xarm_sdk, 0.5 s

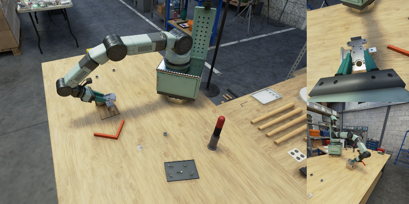R 299 -390 105, -57 53 -62, 68 73 0, 37. Camera 1030 166 841, -71 -24 -66, -32 95 1
arm.set_servo_cartesian([299.4, -389.7, 104.6, 179.9, -51.4, 137.2])
arm.set_gripper_position(338)

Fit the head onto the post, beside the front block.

arm.set_servo_cartesian([290.2, -396.5, 90.3, 180.5, -54.4, 136.8])
arm.set_gripper_position(248)
